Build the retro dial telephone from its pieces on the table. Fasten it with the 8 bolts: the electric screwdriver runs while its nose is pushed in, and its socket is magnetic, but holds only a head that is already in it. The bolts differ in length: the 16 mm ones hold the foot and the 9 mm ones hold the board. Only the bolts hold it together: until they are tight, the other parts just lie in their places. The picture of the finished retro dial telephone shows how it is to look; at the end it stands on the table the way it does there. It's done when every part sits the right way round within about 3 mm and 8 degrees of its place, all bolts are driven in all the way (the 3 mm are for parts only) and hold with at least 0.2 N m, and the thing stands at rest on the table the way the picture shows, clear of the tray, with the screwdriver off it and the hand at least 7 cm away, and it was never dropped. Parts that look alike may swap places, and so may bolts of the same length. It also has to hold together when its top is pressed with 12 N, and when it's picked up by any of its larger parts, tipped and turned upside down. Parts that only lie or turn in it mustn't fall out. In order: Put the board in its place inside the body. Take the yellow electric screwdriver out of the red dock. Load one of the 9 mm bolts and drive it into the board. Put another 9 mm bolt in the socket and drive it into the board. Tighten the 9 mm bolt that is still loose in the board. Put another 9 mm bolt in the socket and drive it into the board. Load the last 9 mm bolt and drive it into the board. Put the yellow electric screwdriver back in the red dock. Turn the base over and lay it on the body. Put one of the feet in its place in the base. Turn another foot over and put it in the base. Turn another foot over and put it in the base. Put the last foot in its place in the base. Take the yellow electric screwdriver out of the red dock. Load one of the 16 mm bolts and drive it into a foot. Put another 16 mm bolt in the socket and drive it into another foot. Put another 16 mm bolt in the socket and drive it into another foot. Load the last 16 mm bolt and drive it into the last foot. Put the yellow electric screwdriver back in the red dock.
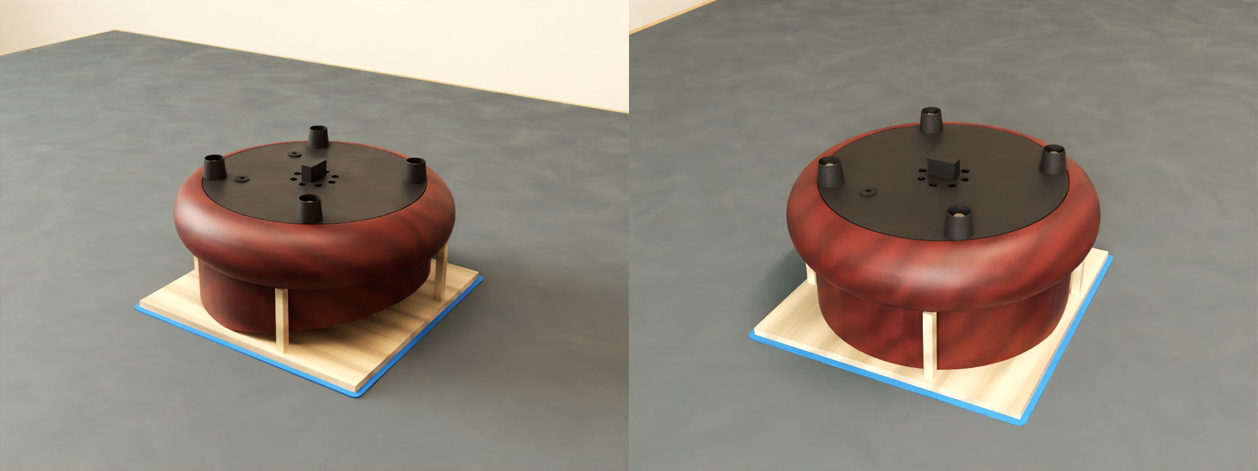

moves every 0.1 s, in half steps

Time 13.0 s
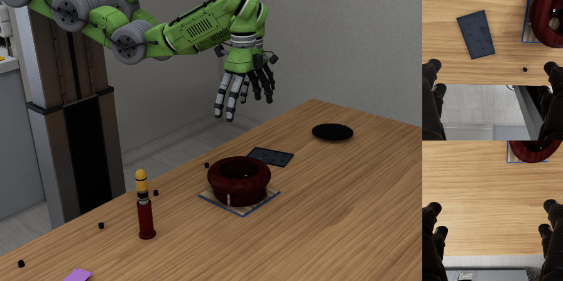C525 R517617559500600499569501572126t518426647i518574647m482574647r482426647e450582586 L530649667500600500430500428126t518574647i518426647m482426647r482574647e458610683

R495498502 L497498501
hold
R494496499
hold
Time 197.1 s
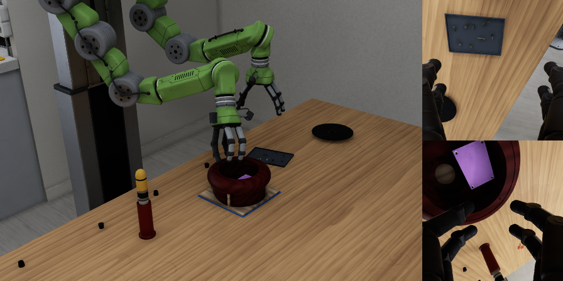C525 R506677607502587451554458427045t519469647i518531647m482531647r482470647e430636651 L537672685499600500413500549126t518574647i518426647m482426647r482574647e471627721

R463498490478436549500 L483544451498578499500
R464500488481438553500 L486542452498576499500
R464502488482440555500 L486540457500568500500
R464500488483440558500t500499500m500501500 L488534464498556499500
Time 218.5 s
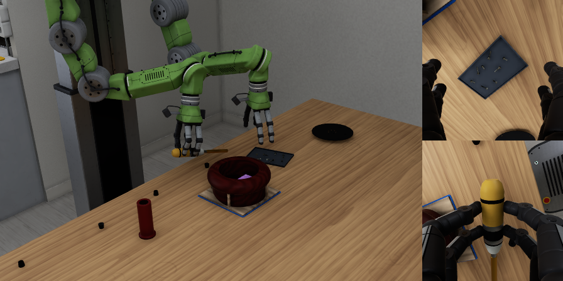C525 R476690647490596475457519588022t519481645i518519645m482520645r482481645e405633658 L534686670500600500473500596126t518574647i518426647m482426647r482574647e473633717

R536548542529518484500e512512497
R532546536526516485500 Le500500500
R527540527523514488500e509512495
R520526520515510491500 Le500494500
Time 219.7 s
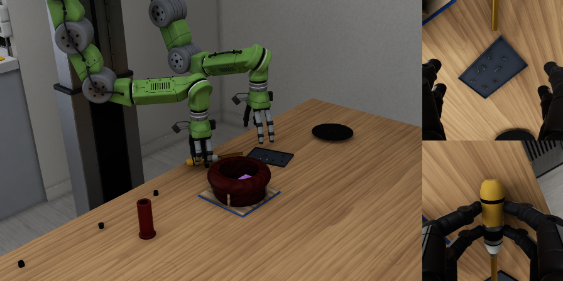C525 R485703657500600499472501596022t519482645i518519645m482519645r482481645e408635658 L534686670500600500473500596126t518574647i518426647m482426647r482574647e473634717

Re500508500
Le500494500
Re500508500
Le500494500
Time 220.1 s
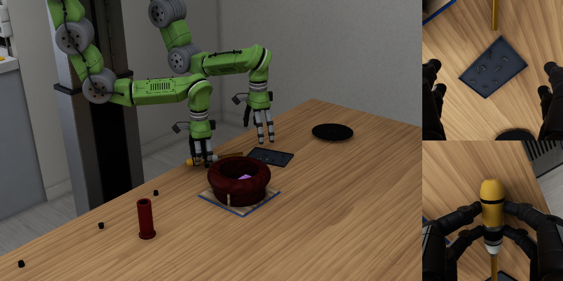C525 R485704657500600499472501596022t519482645i518519645m482519645r482481645e408635658 L534686670500600500473500596126t518574647i518426647m482426647r482574647e473634717

Re500506500
Le500494500
Re500506500
Le500494500
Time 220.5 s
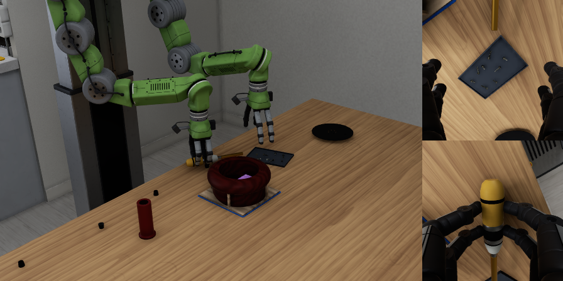C525 R485704657500600499472501596022t519482645i518519645m482519645r482481645e408635658 L534686670500600500473500596126t518574647i518426647m482426647r482574647e473634717

Re500504500
Le500494500
Re500506500
Le500496500
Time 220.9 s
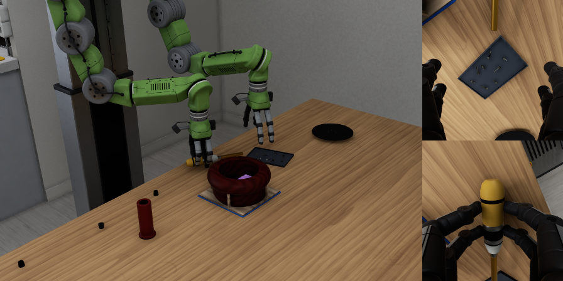C525 R485704657500600499472501596022t519482645i518519645m482519645r482481645e408635658 L534686670500600500473500596126t518574647i518426647m482426647r482574647e473634717

Re500504500
hold
hold
hold
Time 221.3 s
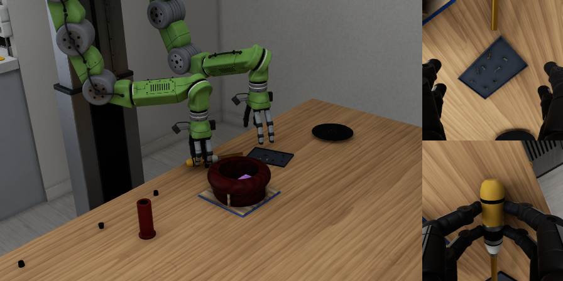C525 R485704657499600499472501596022t519482645i518519645m482519645r482481645e408636658 L534686670500600500473500596126t518574647i518426647m482426647r482574647e473634717

hold
hold
hold
hold
hold
hold
hold
hold
hold
hold
hold
hold
hold
hold
hold
hold
hold
hold
hold
hold
hold
hold
hold
hold
hold
hold
hold
hold
hold
hold
hold
hold
Rm500460475
hold
hold
hold
hold
hold
hold
hold
hold
hold
hold
hold
hold
hold
hold
hold
hold
hold
hold
hold
hold
hold
hold
hold
hold
Rt500528486
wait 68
Ri501460476
Ri501460476m501460475
Ri501460476m501460475r501539477
Ri501460476m501460475r501539477
Ri501460476m501460475r501539477
Ri501460476m501460475r501539477
Ri501460476m501460475r501539477
Ri501460476m501460475r501539477
Ri501460476m501460475r501539477
Ri501460476m501460475r501539477
Ri501460476m501460475r501539477
Ri501460476m501460475r501539477
Ri501460476m501460475r501539477
Ri501460476m501460475r501539477
Ri501460476m501460475r501539477
Ri501460476m501460475r501539477
Ri501460476m501460475r501539477
Ri501460476m501460475r501539477
Ri501460476m501460475r501539477
Ri501460476m501460475r501539477
Ri501460476m501460475r501539477
Ri501460476m501460475r501539477
Ri501460476m501460475r501539477
Ri501460476m501460475r501539477
Ri501460476m501460475r501539477
Ri501460476m501460475r501539477
Ri501460476m501460475r501539477
Ri501460476m501460475r501539477
Ri501460476m501460475r501539477
Ri501460476m501460475r501539477
Ri501460476m501460475r501539477
Ri501460476m501460475r501539477
Rt499527486i501460476m501460475r501539477
Ri501460476m501460475r501539477
Ri501460476m501460475r501539477
Ri501460476m501460475
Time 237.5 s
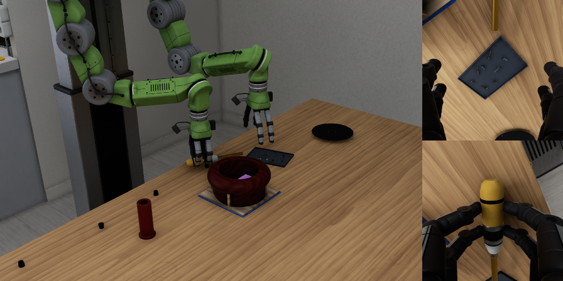C525 R485704657499600499472501596022t518481645i518519645m482519645r482481645e408636658 L534686670500600500473500596126t518574647i518426647m482426647r482574647e473634717

Rt500528486i501460476m501460475
Ri501460476m501460475
Ri501460476m501460475
Ri501460476m501460475
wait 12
Rr500539478 L497498501501502498500t500495500i500505500m500505500r500495500
L499500502501506498500
L501504503500514500500t500492500i500508500m500508500r500492500
L504506502498524499500t500490500i500511500m500511500r500489500
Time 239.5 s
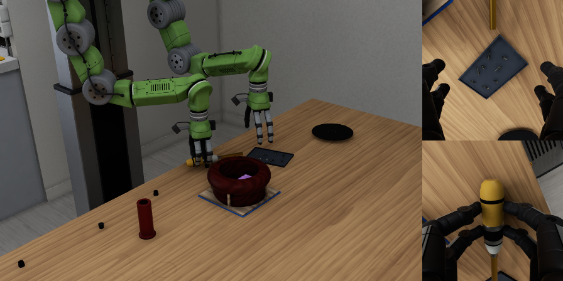C525 R485704657499600499472501596022t518481645i518519645m482519645r482481645e408636658 L534687671500600500478500598121t518568647i518432647m482432647r482568647e473634717

R505498502 L508510501498534499500t500490500i500511500m500511500r500489500
R525496507500498500500 L510512502498546499500t500492500i500511500m500511500r500489500
R533494508 L510516502498552499500t500495500i500511500m500511500r500489500
R520496504 L512518503498554499500t500495500i500511500m500511500r500489500
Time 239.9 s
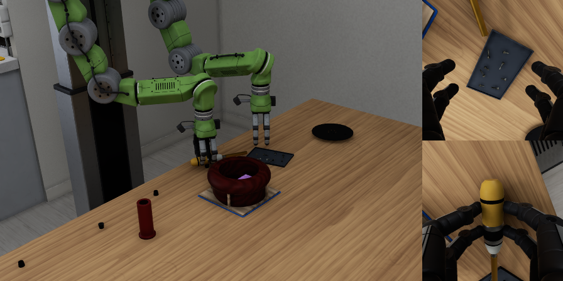C525 R490703658499600499472501596022t518481645i518519645m482519645r482481645e413634658 L537690671500600499511501599095t518557647i518446647m482446647r482554647e474634717

R504498502500500500500 L512518503496556498500t500494500i500511499m500511499r500489499
L508516501496556498500t500493500i500511494m500511494r500489494
L507514503498554499500t500492500i500512489m500512489r500488489
L510514502499552497500t500491498i500513485m500513485r500487485
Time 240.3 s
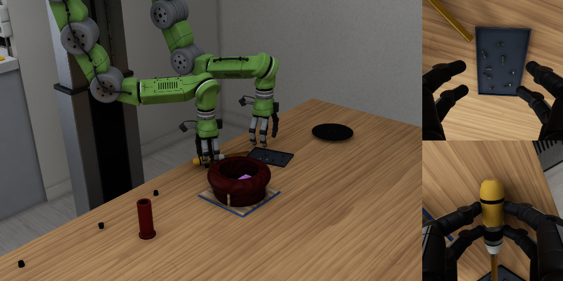C525 R490704658499600499472501596022t518481645i518519645m482519645r482481645e414634658 L539694672499600497551503586072t518549647i518461642m482461642r482539642e476634717

L511516500497552497500t500491494i500511489m500511489r500489489
L510516502496552498500t500491491i500510494m500510494r500490494
L512516503497552497500t500491488i500510498m500510498r500490498
L513516501497554497500t500489489i500512499m500512499r500488499
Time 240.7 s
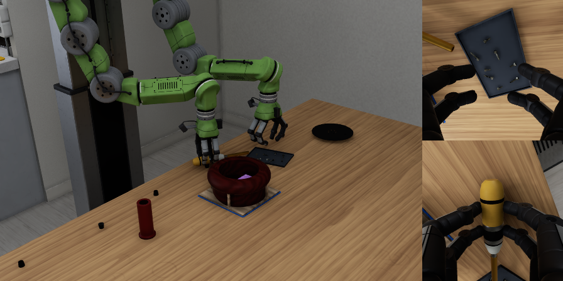C525 R490704658499600499472501596022t518481645i518519645m482519645r482481645e414634658 L543698672499600495581504559047t518537638i518474631m482474631r482526631e477634716

L510516502497554497500t500490493i500512500m500512500r500488500
L510516502497554497500t500492497i500505500m500505500r500495500
L510516502497556497500t500493499i500505500m500505500r500495500
Rt501528486 L510516502498556495500t500490500
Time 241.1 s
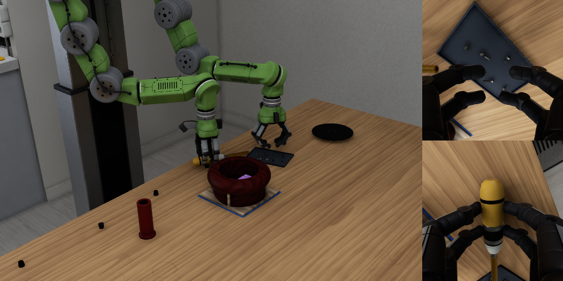C525 R490704658499600499472501596022t518481645i518519645m482519645r482481645e414634658 L545702672498600493598503520026t518525631i518484631m482484631r482516631e480634716

L510514502498550495500t500491500i500501500m500501500r500499500
L508512501497542497500t500496498i500507497m500507497r500493497
L506508501497534497500t500492495i500516492m500516492r500484492
R498496499500500500500r500539477 L502506501499522497500t500488492i500522486m500522486r500478486
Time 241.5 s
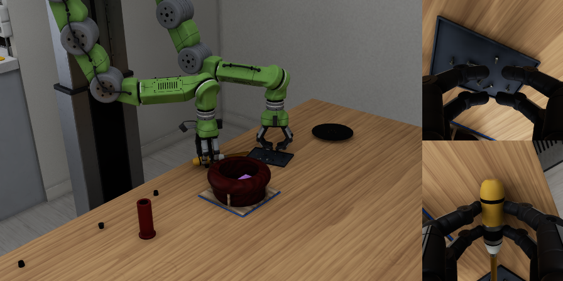C525 R490704658499600499472501596022t519481645i518519645m482519645r482481645e414634658 L548705673498600492599501487009t518516629i518491628m482491628r482509628e482633715

L500502500501512498500t500490494i500514491m500514491r500486491
R497498501 L498500499t500502504i500488507m500493504r500507504
hold
Li500489506
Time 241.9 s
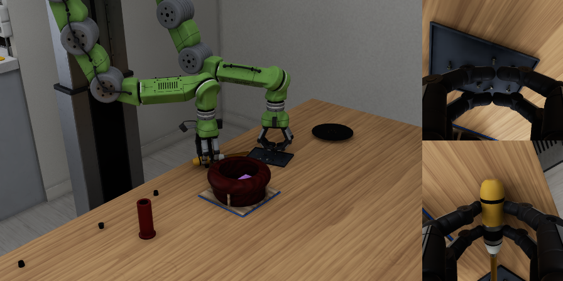C525 R490704658499600499472501596022t519481645i518519645m482519645r482481645e414634658 L548706673498600492598500482005t518512629i518492628m482491629r482509629e482633715

hold
hold
hold
Rt499527486
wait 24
Rt501528486
hold
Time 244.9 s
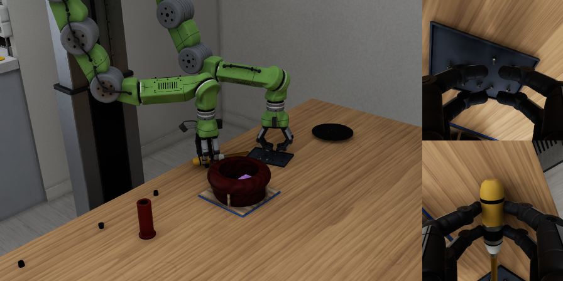C525 R490704658499600499472501596022t519481645i518519645m482519645r482481645e414634658 L548706673498600492598500482011t518514630i518487630m482487631r482513630e482633715

hold
Rt500527486
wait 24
L497502501
L498510499
L499520497498500499500
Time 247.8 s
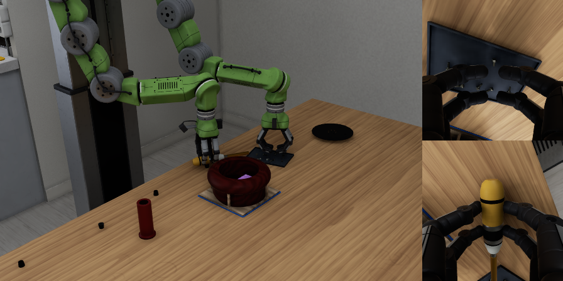C525 R490704658499600499472501596022t519481645i518519645m482519645r482481645e414634658 L548708672498600492598500482011t518514630i518487630m482487631r482513630e482633715

L499524497
L497524501
L497516501
L498506499
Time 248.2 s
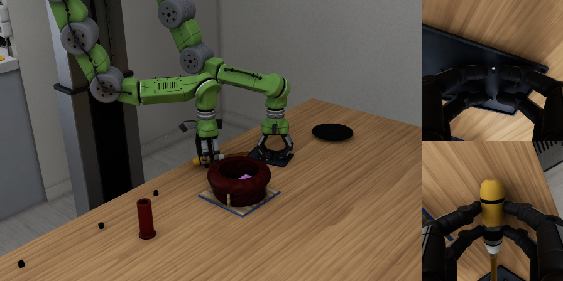C525 R490704658499600499472501596022t519481645i518519645m482519645r482481645e414634658 L548713672498600492598500482011t518514630i518487630m482487631r482513630e483633714

L498500499
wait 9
L496500500
hold
L497502501
hold
Lt500500501i500499501
Li500500501m500501500r500499500
Lt500497499i500503499m500504498r500496498
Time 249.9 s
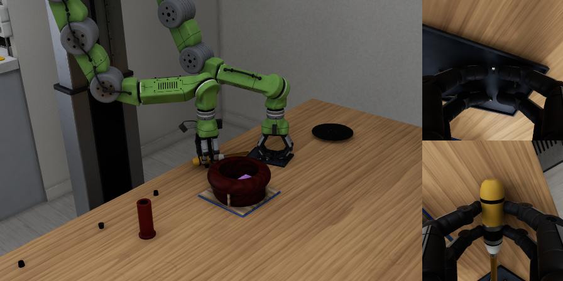C525 R490704658499600499472501596022t519481645i518519645m482519645r482481645e414634658 L548713672499600492598500482010t518513630i518487630m482487631r482513631e483633714

Li500505498m500505498r500495498
L496502500t500497499m500505498r500495498
Li500504499
Lt500498500m500503499r500497499
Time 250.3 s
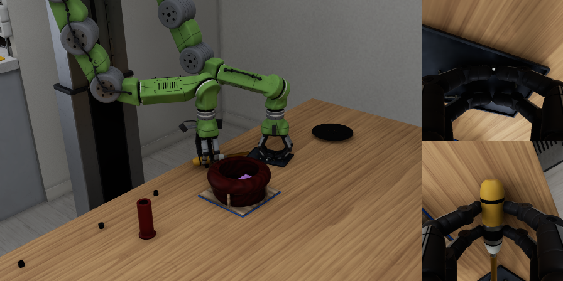C525 R490704658499600499472501596022t519481645i518519645m482519645r482481645e414634658 L548713672499600492598500482003t518510629i518491628m482492629r482508629e483633714

Rt499527487m500460476 L497500501
L497502501t500498500i500502499
Li500502500m500502500r500498500
Lt500499501
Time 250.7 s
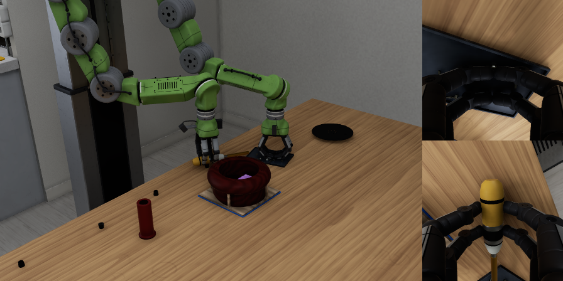C525 R490704658499600499472501596022t518481645i518519645m482519645r482481645e414634658 L548713672499600492598500482000t518508628i518493628m482493628r482507628e483633714

hold
Lt500498500i500502500m500503499r500497499
hold
L496504498
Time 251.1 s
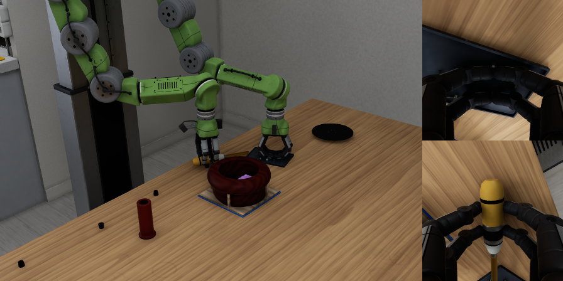C525 R490704658499600499472501596022t518481645i518519645m482519645r482481645e414634658 L548713672499600492598500482000t518508629i518493628m482494629r482506629e483633714

Li500503499
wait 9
L496502500t500496499i500507497m500507497r500493497
Lt500493497i500510495m500510494r500490494
Li500510494m500510494r500490494
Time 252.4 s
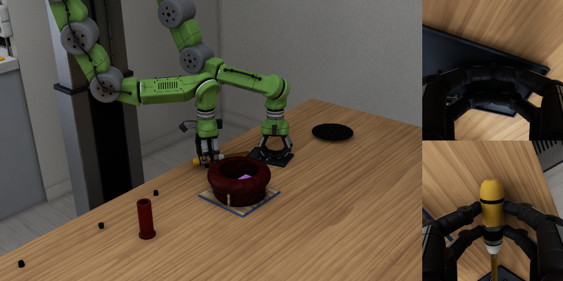C525 R490704658499600499472501596022t518481645i518519645m482519645r482481645e414634658 L548713672499600492598500482000t518507629i518493629m482494629r482506629e484633714

Li500511493m500511493r500489493
Lt500493496
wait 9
L496502500
L496500500
L496494500
L497484501
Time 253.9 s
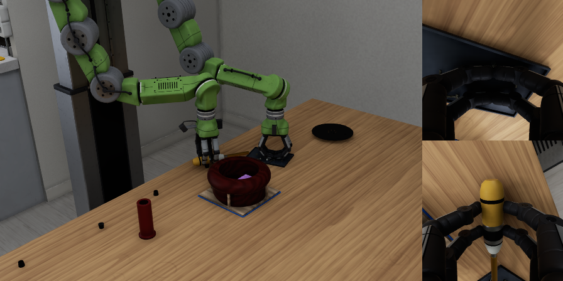C525 R490704658499600499472501596022t518481645i518519645m482519645r482481645e414634658 L548713672499600492598500482000t518507629i518493629m482494629r482506629e483633714

L500476500500498500500
L500472500500492500500
L497474501501482503500
L497480501501462503500
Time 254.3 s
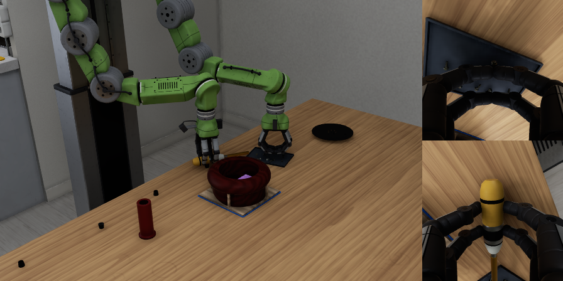C525 R490704658499600499472501596022t518481645i518519645m482519645r482481645e414634658 L548708672498600492599501489000t518507629i518493629m482494629r482506629e482633715

L497490501503446503500
L497496501505436504500
L498498504505430504500
L498498504503428503500
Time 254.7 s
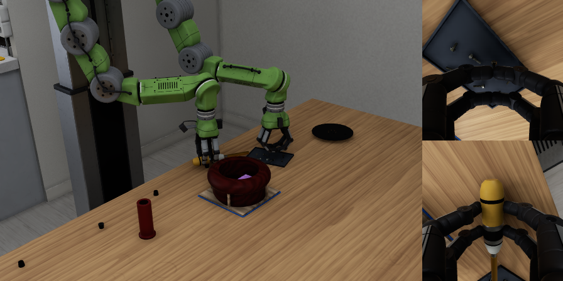C525 R490704658499600499472501596022t518481645i518519645m482519645r482481645e414634658 L548707673499600494593503535000t518507629i518493629m482494629r482506629e482633715

L497498503503428503500
L497498503504428502500
Ri500460475 L498498504504428502500
L499498502504428502500
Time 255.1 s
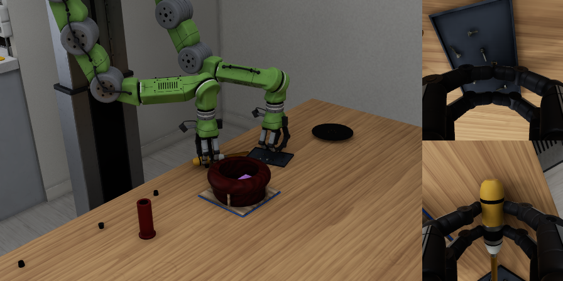C525 R490704658499600499472501596022t518481645i518519645m482519645r482481645e414634658 L548707673500600496561503579000t518507629i518493629m482494629r482506629e482633714

R500498500 L499498502504428502500
R508496501 L497498503504428502500
R519496502 L497498503502428501500
R532496501 L498498504503432499500
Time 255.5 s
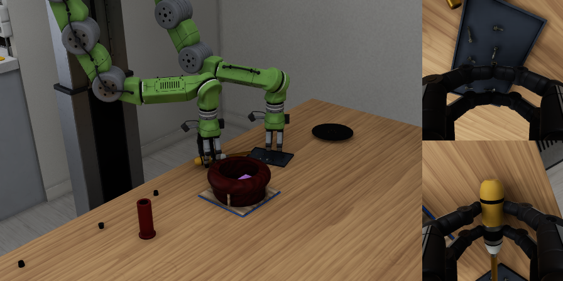C525 R493704659498600499472501596022t518481645i518519645m482519645r482481645e417633658 L548707674500600498510502599000t518507629i518493629m482494629r482506629e482632714

R541494501 L498498504503440499500
R545492503t501528486 L497498501502454501500i500511494
R540494503 L498498499500472500500
R528496501 L498498499500488500500t500493496
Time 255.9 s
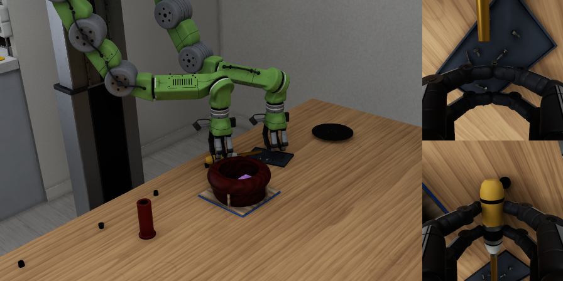C525 R503703659498600499472501596022t519481645i518519645m482519645r482481645e427629658 L549707674500600500475500597000t518507629i518494629m482494629r482506629e482632714

R515496500 Li500511493
hold
hold
R497496501
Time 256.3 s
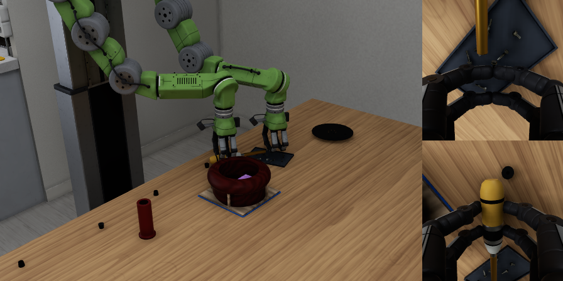C525 R505703659498600499472501596022t519481645i518519645m482519645r482481645e429628658 L549707674500600500473500596000t518507630i518494629m482494629r482506629e483632714

hold
hold
Ri500460476
hold
hold
hold
hold
hold
hold
hold
hold
hold
hold
hold
hold
Rt499527487
hold
hold
hold
hold
hold
hold
hold
Rt500528486
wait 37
Rr499539477
Ri499460476m499460476r499539477
Ri499460476m499460476r499539477
Ri499460476m499460476r499539477
Ri499460476m499460476r499539477
Ri499460476m499460476r499539477
Ri499460476m499460476r499539477
Ri499460476m499460476r499539477
Ri499460476m499460476r499539477
Ri499460476m499460476r499539477
Ri499460476m499460476r499539477
Ri499460476m499460476r499539477
Ri499460476m499460476r499539477 L498496495
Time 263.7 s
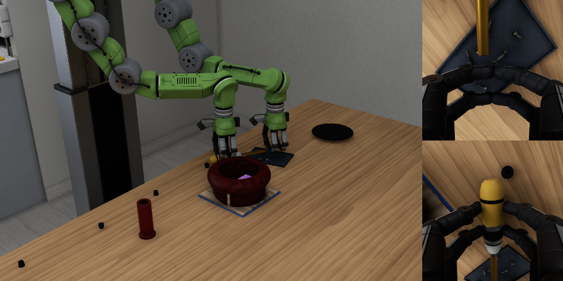C525 R505703659499600499472501596022t518481645i518519645m482519645r482481645e429628658 L549707674500600500474500596000t518507630i518494629m482494629r482506629e483632714

Ri499460476m499460476r499539477 L496494489
Ri499460476m499460476r499539477 L498494486
Ri499460476m499460476r499539477 L498494486
Ri499460476m499460476r499539477 L495496491
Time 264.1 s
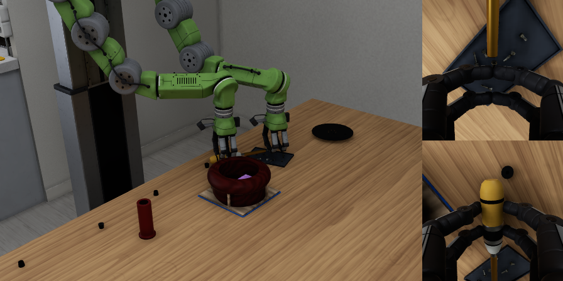C525 R505703659499600499472501596022t518481645i518519645m482519645r482481645e429628658 L549706672500600500474500596000t518507630i518494629m482494629r482506629e483632712

Ri499460476m499460476r499539477 L493496497
Ri499460476m499460476r499539477 L494498499
Ri499460476m499460476r499539477 L494498499
Ri499460476m499460476r499539477 L492498499
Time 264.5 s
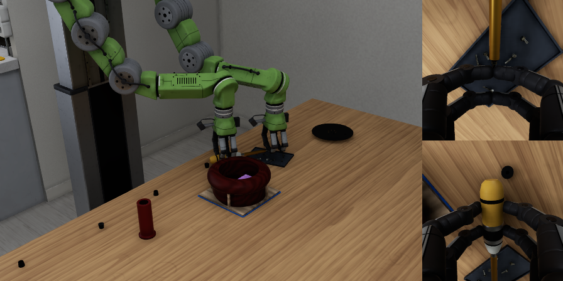C525 R505703659499600499472501596022t518481645i518519645m482519645r482481645e429628658 L548706671500600500474500596000t518507630i518494629m482494629r482506629e483632713

Ri499460476m499460476r499539477 L492498499
Ri499460476m499460476r499539477 L490498498
Ri499460476m499460476r499539477 L490498498t500492495
Ri499460476m499460476r499539477 L487500499
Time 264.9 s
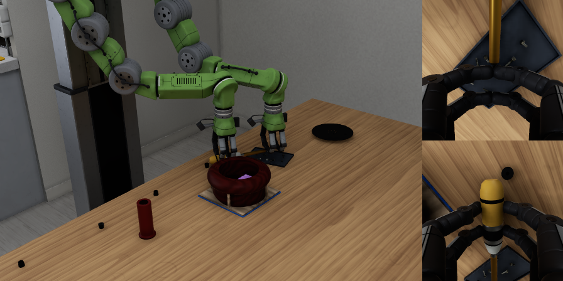C525 R505703659498600499472501596022t518481645i518519645m482519645r482481645e429628658 L546706671500600500473500596000t518507630i518494629m482494629r482506629e482632713

Ri499460476m499460476r499539477 L487500499
Ri499460476m499460476r499539477 L488498497
Ri499460476m499460476r499539477 L488498497
Ri499460476m499460476r499540477 L488500497
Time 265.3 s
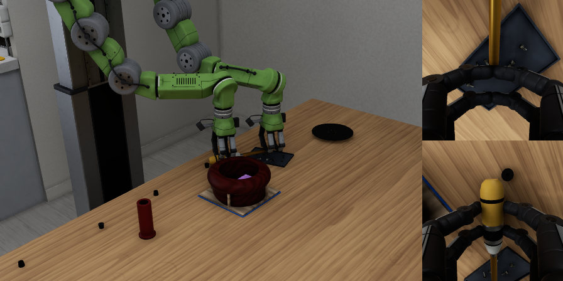C525 R504703659498600498472501596022t518481645i518519645m482519645r482481645e429628658 L545706670500600500474500596000t518507630i518494629m482494629r482506629e481632713

Ri499460476m499460476r499540477
Ri499460476m499460476r499540477
Ri499460476m499460476r499539477
Ri499460476m499460476r499540477
